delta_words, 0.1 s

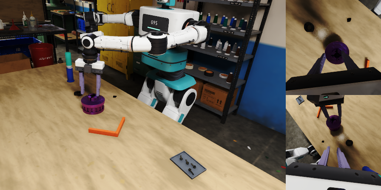R -252 396 1162, 17 89 -43, -97 23 9, 30. L -236 484 944, -5 100 1, 100 5 -7, 67. Base. Camera 1337, 3 46 89, 100 -6 0

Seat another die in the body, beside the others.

R right 0 L left 4 away 1 tipaway 0 close 1 B500500500
